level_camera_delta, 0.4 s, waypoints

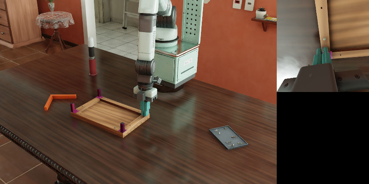R 27 773 1306, -1 100 -4, -85 2 52, 5. Camera 815, 0 46 89, 100 0 0

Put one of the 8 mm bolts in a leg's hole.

R500500500500500500506
